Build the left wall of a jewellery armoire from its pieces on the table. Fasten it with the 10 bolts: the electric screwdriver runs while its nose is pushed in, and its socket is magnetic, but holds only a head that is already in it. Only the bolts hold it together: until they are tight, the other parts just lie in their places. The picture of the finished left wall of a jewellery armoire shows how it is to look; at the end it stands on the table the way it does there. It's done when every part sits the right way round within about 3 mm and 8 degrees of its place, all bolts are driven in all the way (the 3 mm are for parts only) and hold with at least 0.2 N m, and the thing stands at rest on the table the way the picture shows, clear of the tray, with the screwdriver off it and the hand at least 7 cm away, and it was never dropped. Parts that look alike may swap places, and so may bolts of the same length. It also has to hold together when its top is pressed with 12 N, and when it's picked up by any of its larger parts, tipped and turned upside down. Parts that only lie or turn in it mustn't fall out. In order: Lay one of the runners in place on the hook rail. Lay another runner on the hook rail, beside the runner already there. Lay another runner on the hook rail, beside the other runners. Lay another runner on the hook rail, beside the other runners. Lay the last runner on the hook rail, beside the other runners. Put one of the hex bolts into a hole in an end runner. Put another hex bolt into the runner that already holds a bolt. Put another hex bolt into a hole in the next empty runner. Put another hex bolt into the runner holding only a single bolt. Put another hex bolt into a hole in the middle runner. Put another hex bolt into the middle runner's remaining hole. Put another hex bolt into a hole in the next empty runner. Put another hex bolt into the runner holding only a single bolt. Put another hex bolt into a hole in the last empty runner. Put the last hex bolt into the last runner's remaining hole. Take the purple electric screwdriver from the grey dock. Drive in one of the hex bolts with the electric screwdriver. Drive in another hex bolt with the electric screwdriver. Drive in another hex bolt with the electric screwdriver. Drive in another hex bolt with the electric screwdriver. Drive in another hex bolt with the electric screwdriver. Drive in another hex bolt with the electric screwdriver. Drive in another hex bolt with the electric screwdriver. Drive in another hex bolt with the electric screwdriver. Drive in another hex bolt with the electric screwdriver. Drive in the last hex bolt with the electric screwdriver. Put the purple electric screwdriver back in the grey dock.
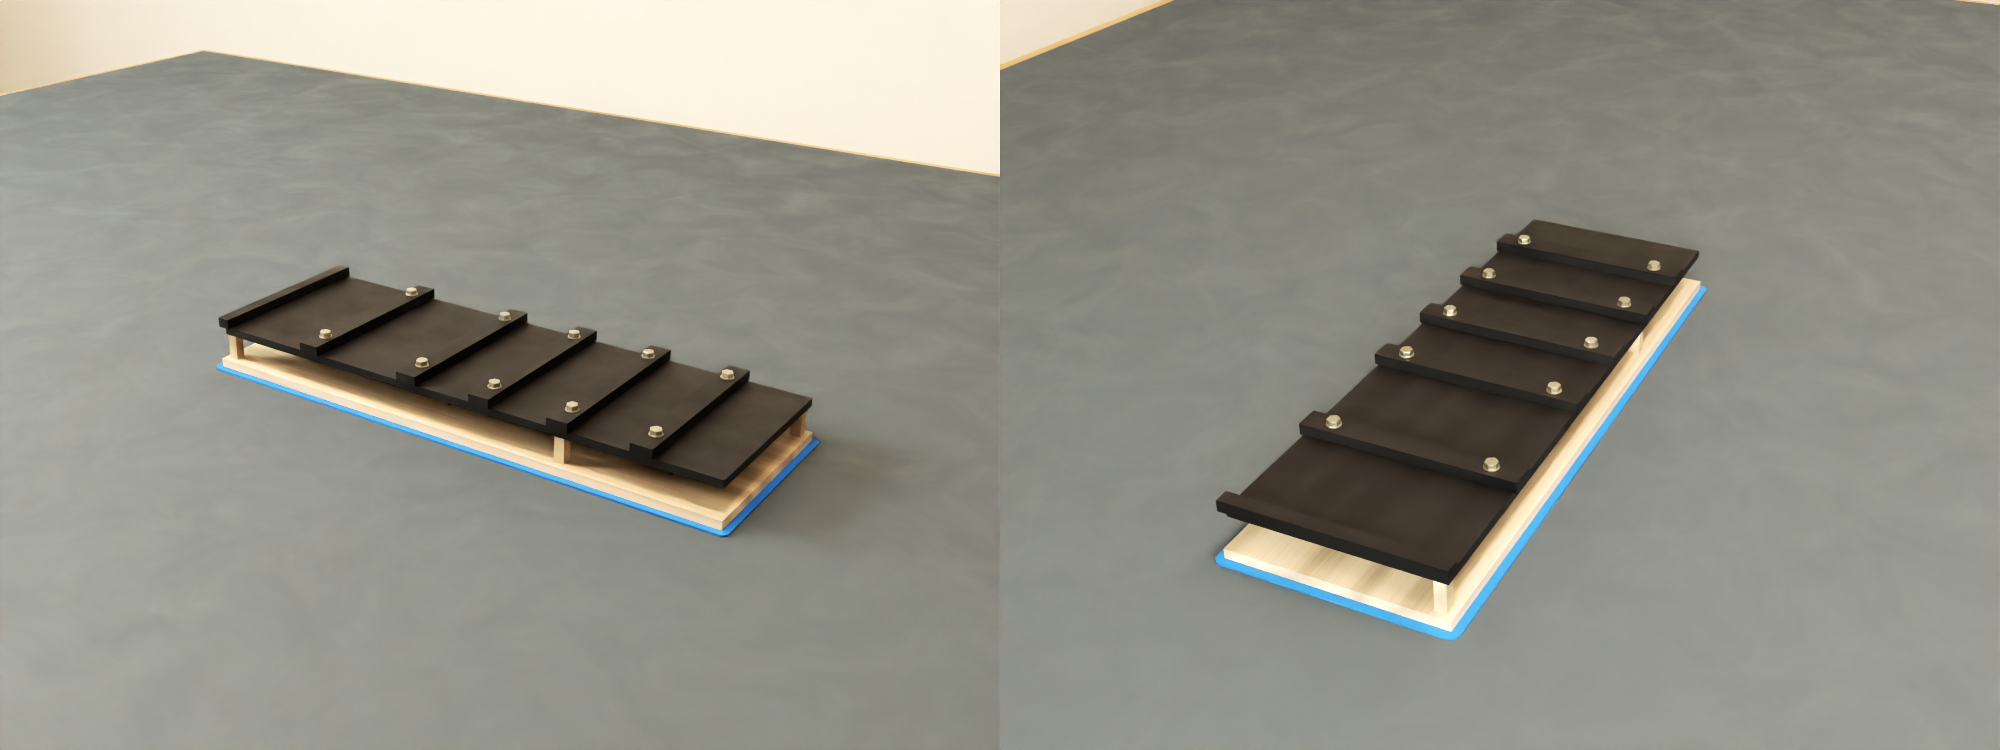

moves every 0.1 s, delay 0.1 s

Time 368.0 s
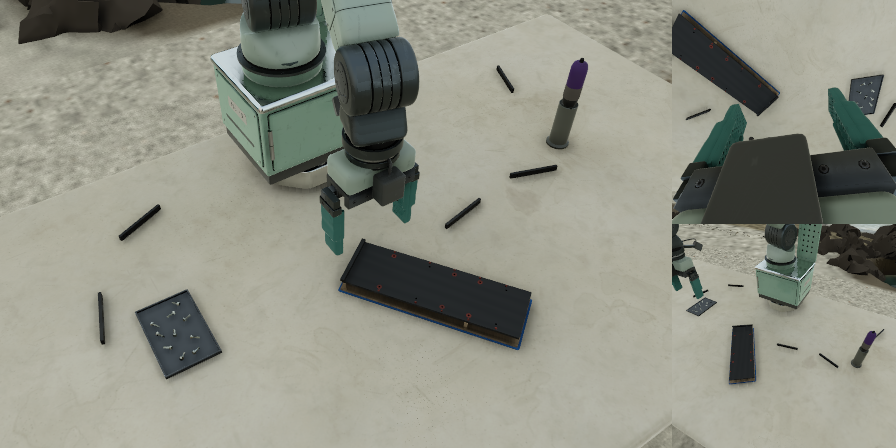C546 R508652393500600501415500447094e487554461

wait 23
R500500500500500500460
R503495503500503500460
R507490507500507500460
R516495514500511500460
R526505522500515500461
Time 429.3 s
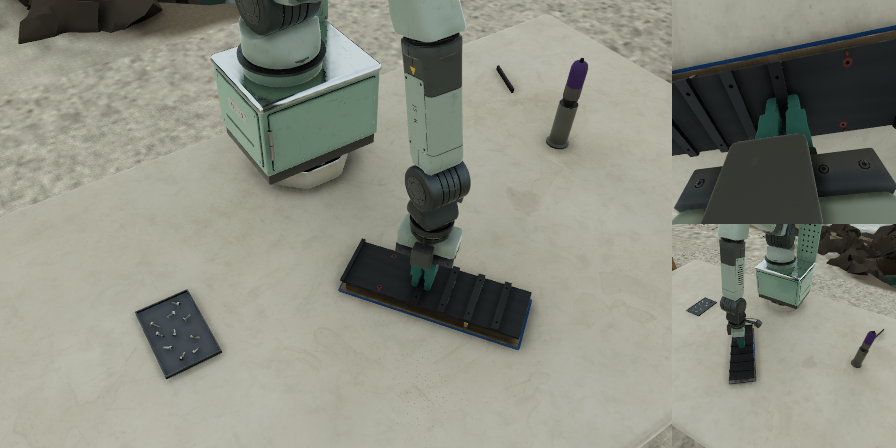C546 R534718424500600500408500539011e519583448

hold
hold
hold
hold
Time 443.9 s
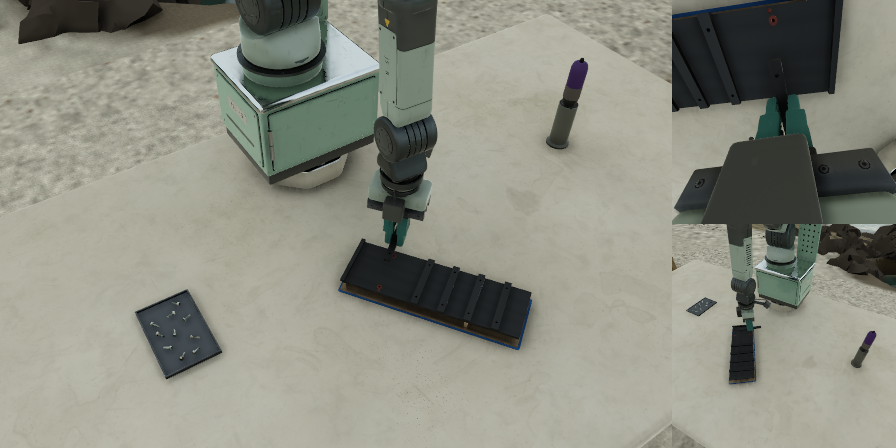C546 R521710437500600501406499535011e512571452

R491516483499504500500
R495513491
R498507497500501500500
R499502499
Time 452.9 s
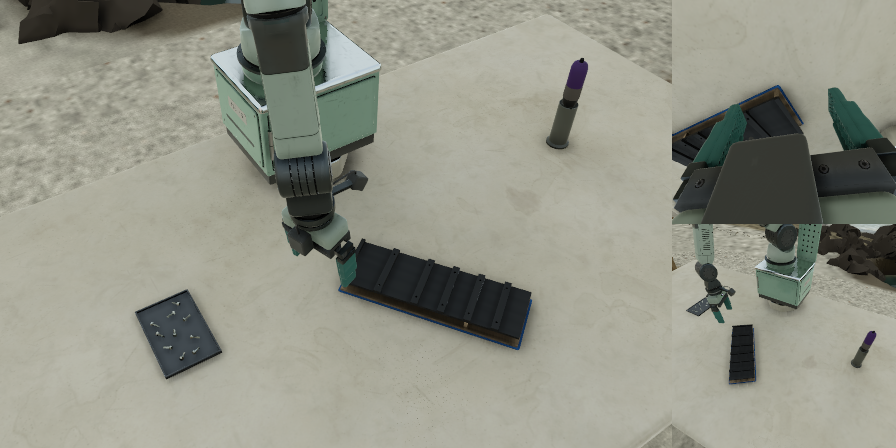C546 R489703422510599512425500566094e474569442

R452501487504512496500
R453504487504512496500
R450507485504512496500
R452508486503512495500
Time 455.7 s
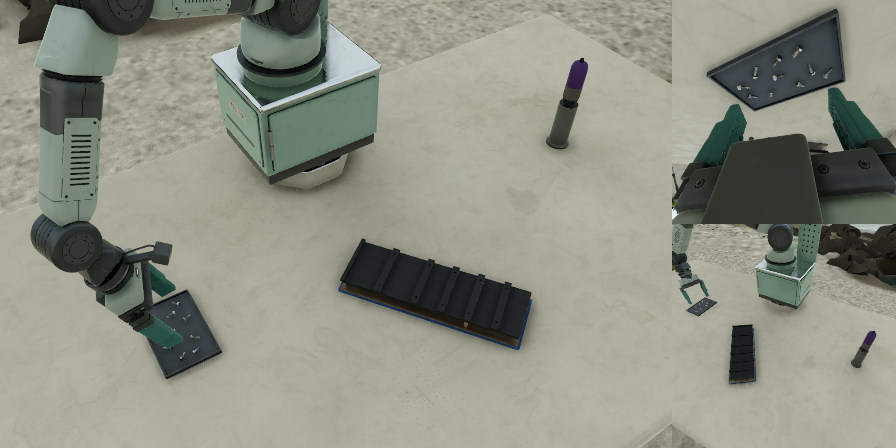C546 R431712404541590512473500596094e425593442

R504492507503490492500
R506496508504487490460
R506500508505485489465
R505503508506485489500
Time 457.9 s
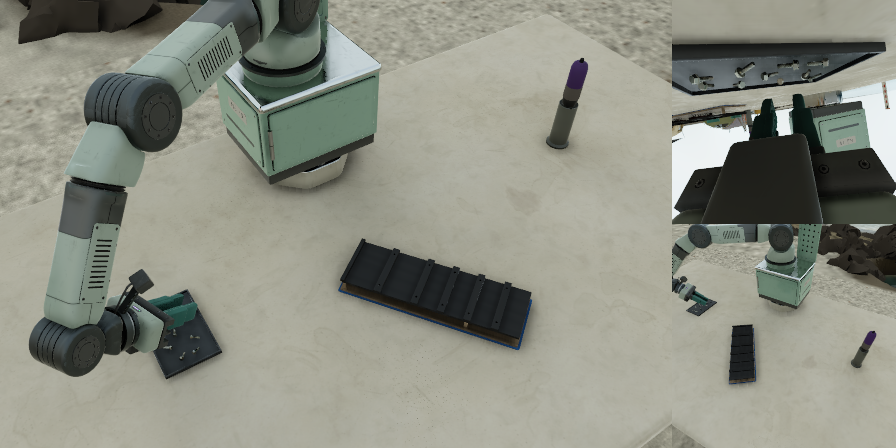C546 R435716412548555568419500558013e428632431

R499505499500499500500
R499506499500499500500
R499506499
R499505500
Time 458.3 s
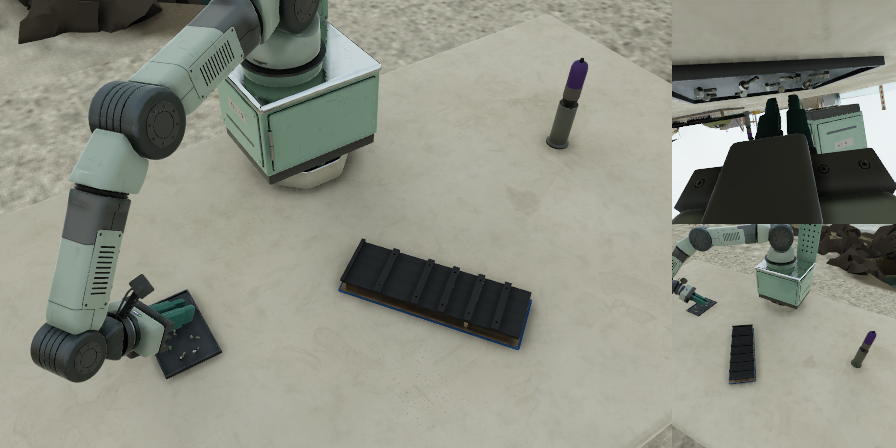C546 R434719411547555569418500557011e429636431

R500504500
R500504500
hold
hold
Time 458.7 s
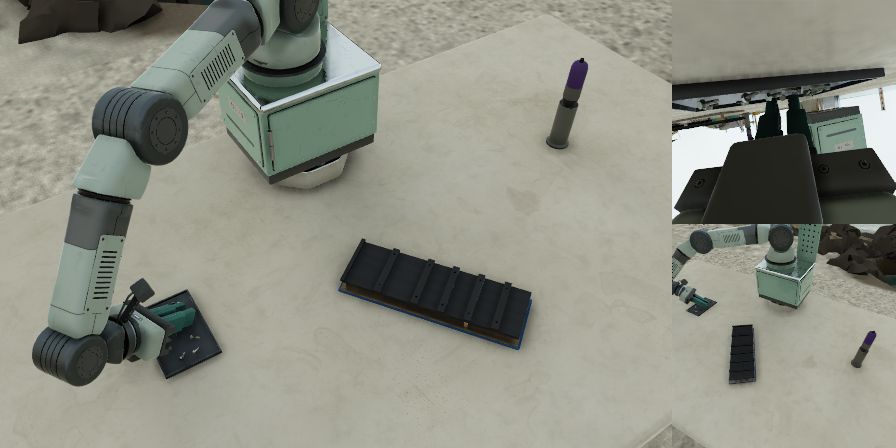C546 R434721411547555569418500557011e429638431

R501501500500500500489
hold
hold
hold
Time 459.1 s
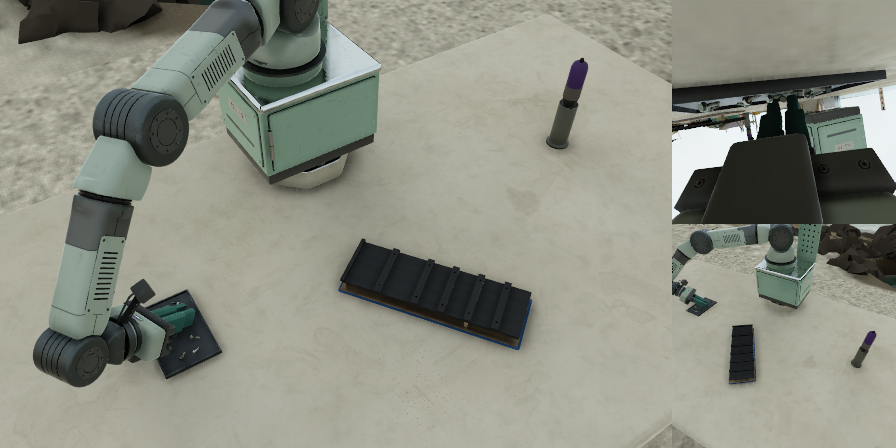C546 R434721411547555569418500557006e429638431

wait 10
R500500501
R503494502
R507486502
R518480501497498502500
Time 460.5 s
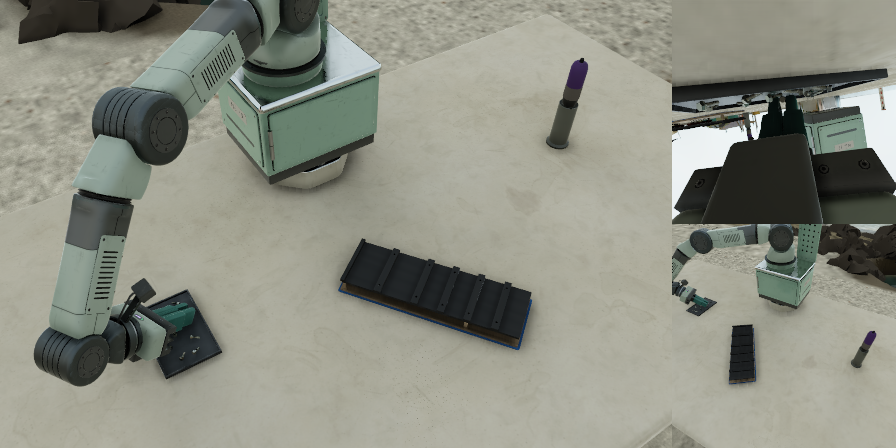C546 R435719412547555569418500557006e429634431

R530478500494495504500
R542478501491492505500
R551480502488490507500e527440498
R554483502486489507500
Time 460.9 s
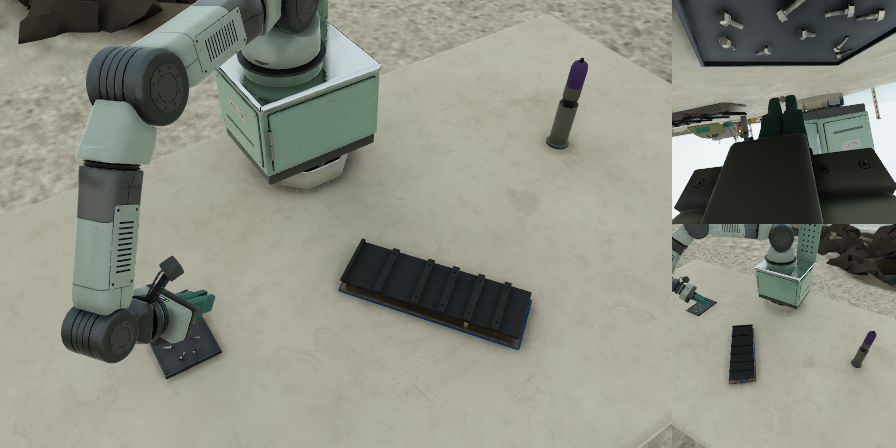C546 R446711412540562567414500551006e434617429

R552487502486489507500
R554488503486489506500
R554489504485489506500
R554490505485489505500
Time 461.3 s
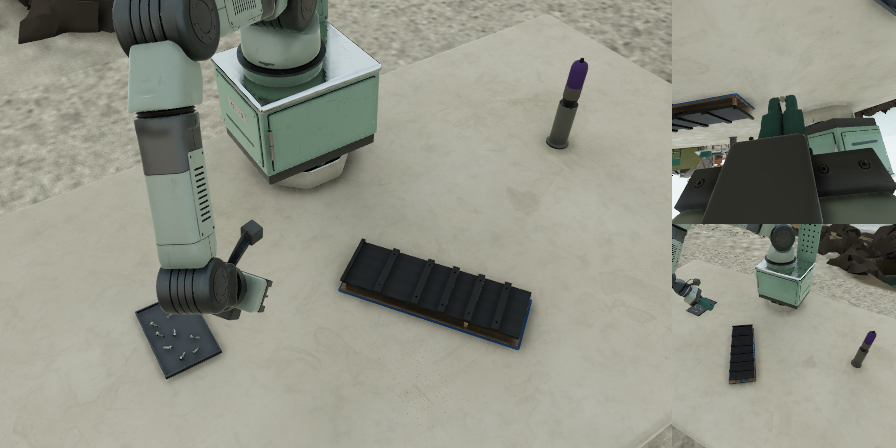C546 R469705413522578558407500537006e449595430

R555492506485489504500
R558493506485489503500
R556494505485489503500
R556494504485489502500
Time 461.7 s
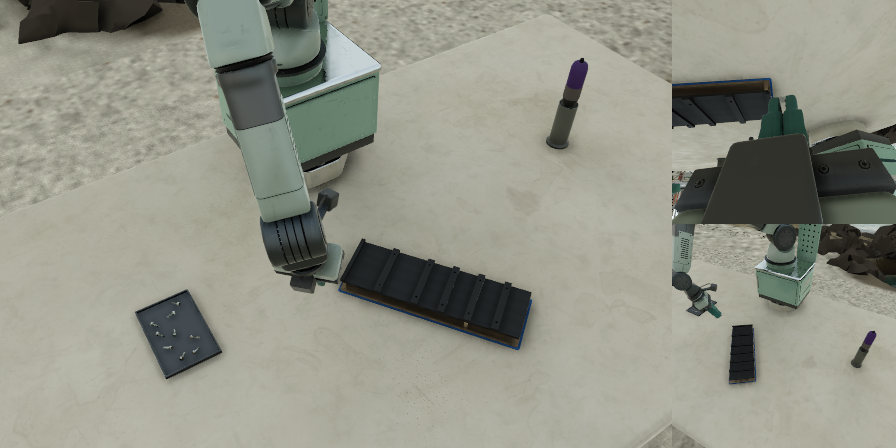C546 R492702416509591541402500521006e468581433

R556495504484489502500e544483515
R554497505484490501500
R554500506485490501500
R555501506485489500500
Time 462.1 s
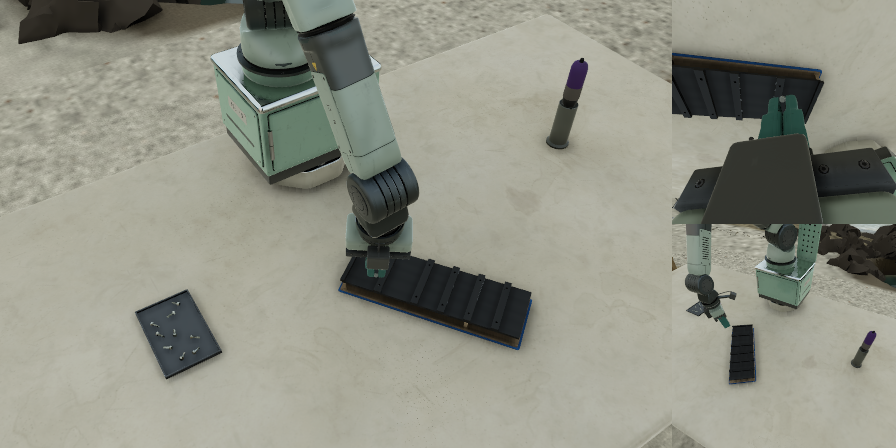C546 R519700418500598518400500504006e492573441

R556501506484488499500
R554502505484489499500
R554505504484489498500
R554506503484489497500
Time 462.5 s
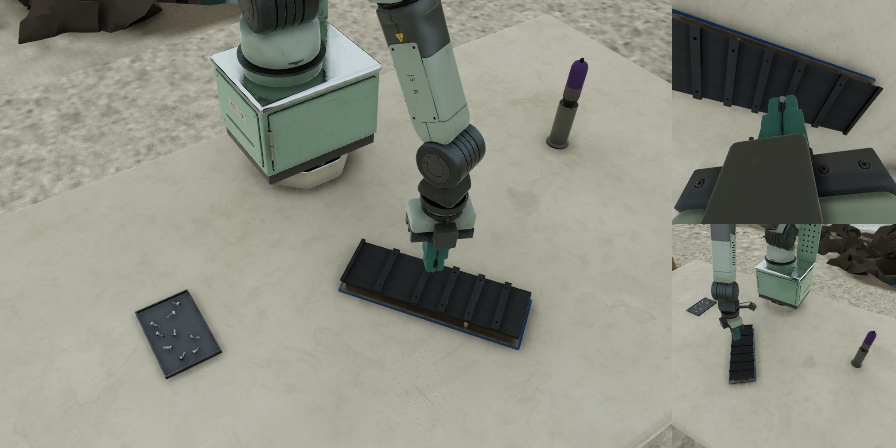C546 R542701420500600495401499487006e515572453

R550506502485489497500
R545508502485489497500
R537510502485490496500
R526511501486491495500
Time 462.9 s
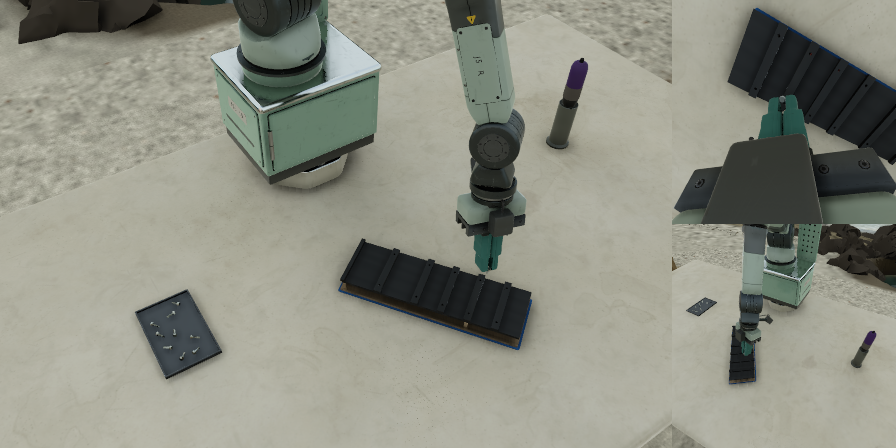C546 R560704421506597476404499473006e530576464

R515511500489493496500
R507508500494495498500
R502504500
R499501499
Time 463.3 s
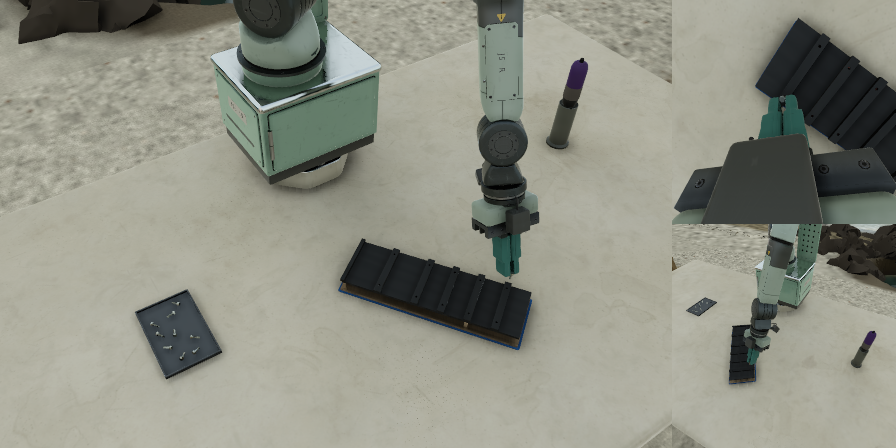C546 R569708422514592463407500463006e544582478

hold
hold
hold
R500502500
R499505500
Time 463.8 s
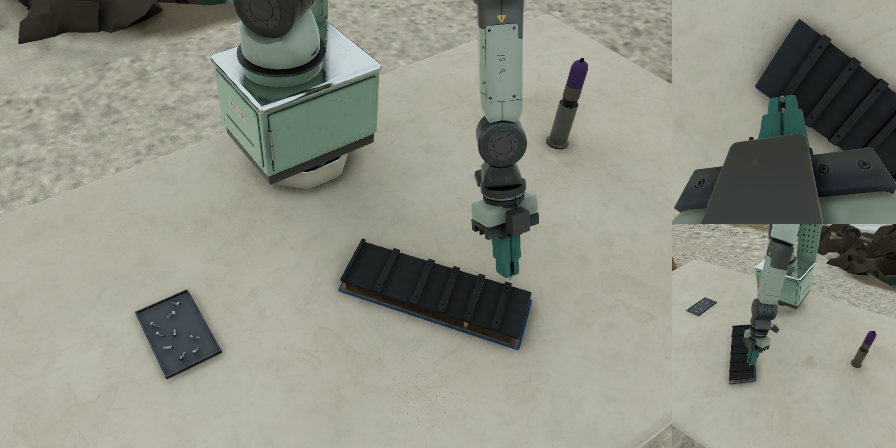C546 R568708422514592463407499462006e544582478

R499507501
R500509501
R500509501
R500507501
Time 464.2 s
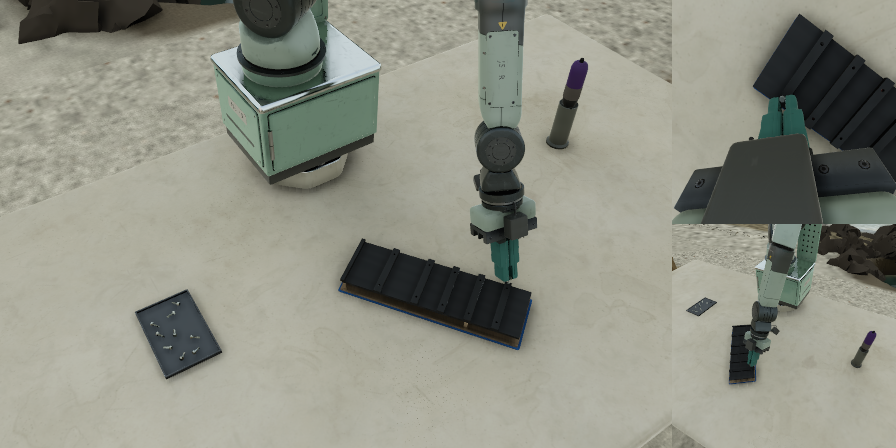C546 R568712422514592463407499463006e545584478

R500506501
R500506501
R500505500
R500503500
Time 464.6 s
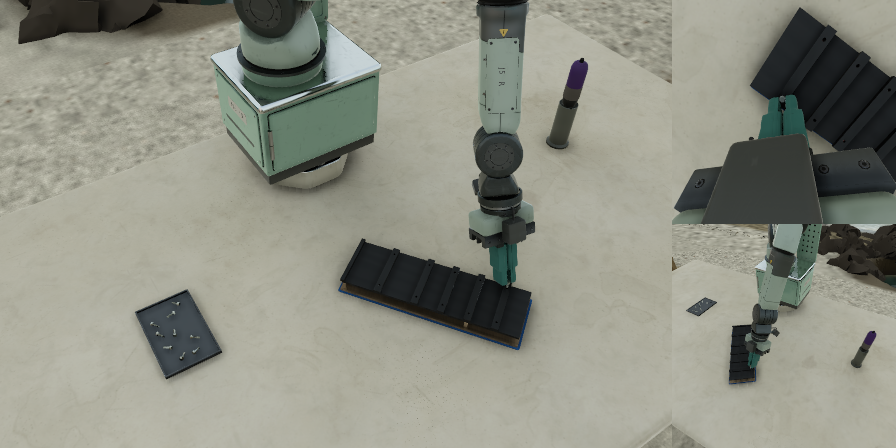C546 R568714422514592463407499462006e547587478

R500501501
R500501501
hold
R499502500
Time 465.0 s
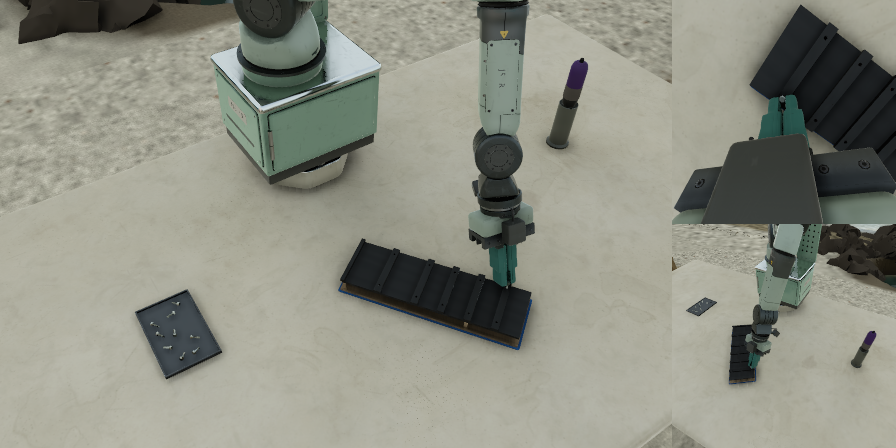C546 R568715422514592463407499462006e547588478

R500502500
R500503500
hold
hold
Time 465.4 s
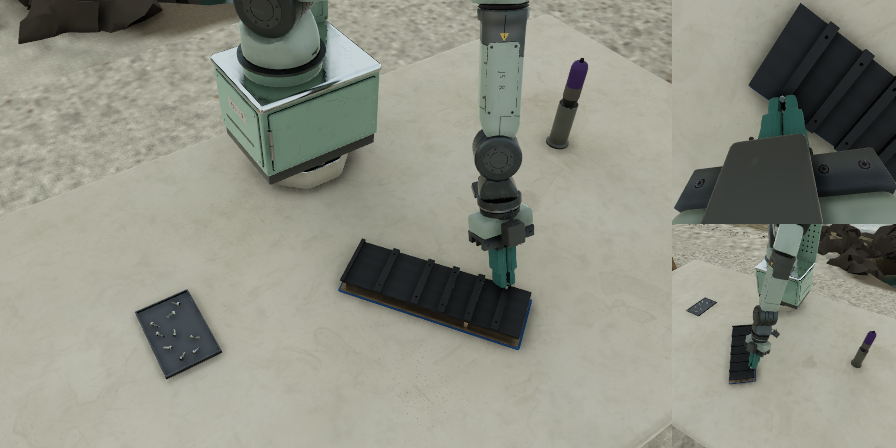C546 R568716422514592463407499462006e548589478

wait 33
R500501500500500500515
R500501500500500500508
hold
hold
hold
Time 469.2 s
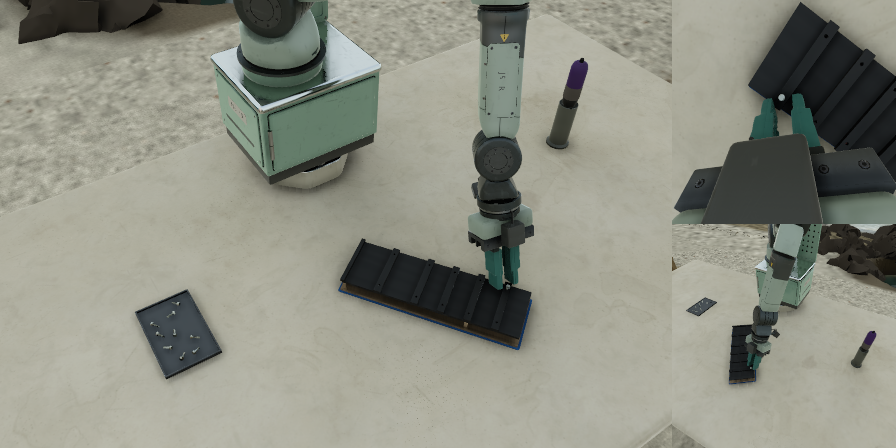C546 R568716422514592463407499463020e548589478

hold
hold
R500498500
R500495500
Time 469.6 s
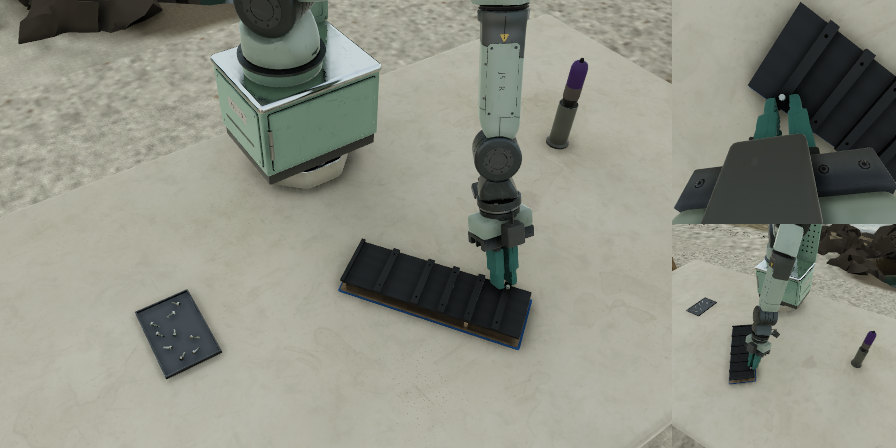C546 R568716422514592463407499462014e548589478

R497490500
R493485500500500500516
R482481497502500501500
R470481495506501502500
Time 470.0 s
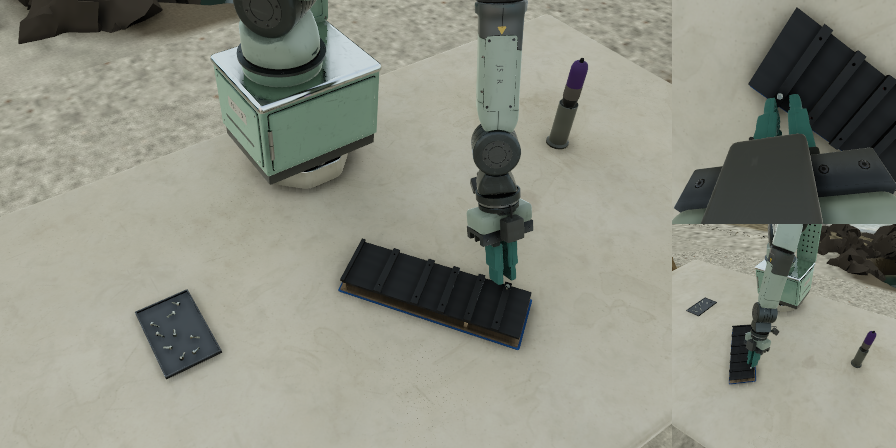C546 R566711422514592463407499462014e544583477

R458483494510501504500
R450485495512501505500
R446487494513500505500
R446490494514500505500
